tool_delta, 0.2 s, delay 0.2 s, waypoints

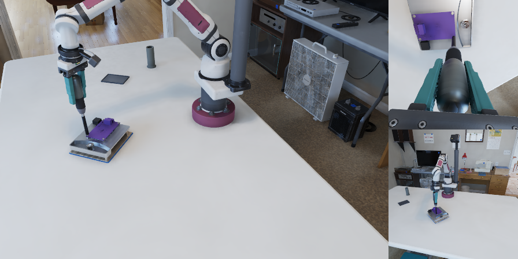R -373 522 900, -11 99 6, -47 0 -88, 36. Camera 721, 0 59 81, 100 0 0

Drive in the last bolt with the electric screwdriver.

R501500505500500500484
